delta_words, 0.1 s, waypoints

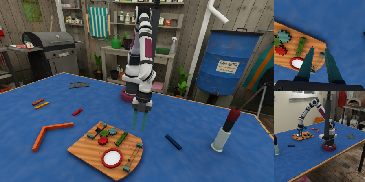R 35 408 432, -7 98 -18, 99 5 -12, 28. Camera 485, 3 46 89, 100 -7 0

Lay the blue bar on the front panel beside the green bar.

R right 71 down 3 away 17 tipaway 6 ccw 19 tipright 1
